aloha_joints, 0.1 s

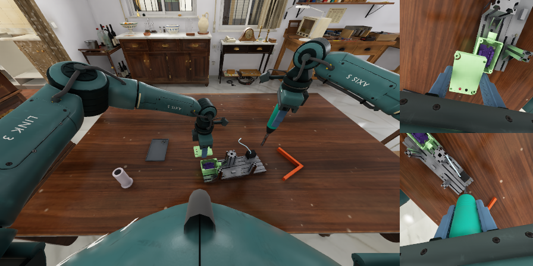R joints 86 52 -74 97 -90 102 -25, 479 -270 270, 1 1 -100, 94 -35 0, 36. L joints 97 4 -118 79 -78 66 -10, 470 -14 111, 0 2 -100, -99 -16 -1, 50. Torso joints 403. Base. Head 0 45. Camera 111 0 573, 71 0 -71, 0 -100 0
[1.688, 0.071, -2.060, 1.382, -1.357, 1.145, -0.177, 0.45, 1.505, 0.911, -1.290, 1.692, -1.579, 1.789, -0.443, 0.33, 0.403, 0.000, 0.000, 0.000, -0.001, 0.787]

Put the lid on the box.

[1.704, 0.033, -2.053, 1.454, -1.368, 1.120, -0.079, 0.37, 1.498, 0.912, -1.293, 1.695, -1.584, 1.782, -0.442, 0.00, 0.407, 0.000, 0.000, 0.000, 0.000, 0.787]
